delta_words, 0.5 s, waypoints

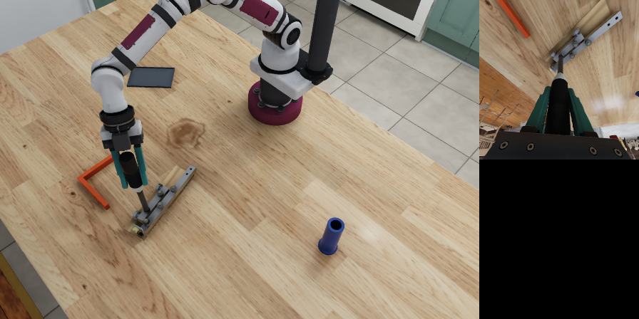R -240 761 508, 8 91 -40, 98 -1 20, 33. Camera 940, 0 80 60, 100 0 0

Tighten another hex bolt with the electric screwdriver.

R down 6 tipaway 0 close 13
